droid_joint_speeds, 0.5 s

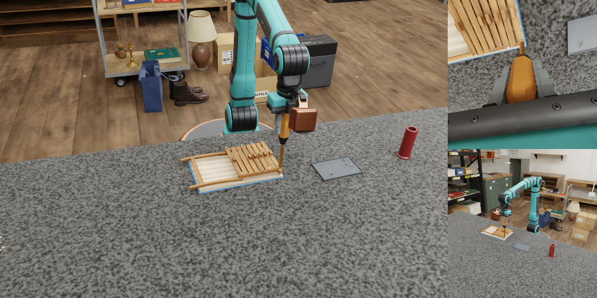R joints 22 -2 104 0 77 -6, 596 -215 182, 0 0 -100, 27 96 0, 31. Base. Camera 1378 -928 855, -69 43 -58, 53 85 0

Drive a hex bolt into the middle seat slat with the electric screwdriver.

[0.00, -0.01, -0.09, 0.00, 0.10, 0.00, 0.81, 0.000, 0.000, 0.000]
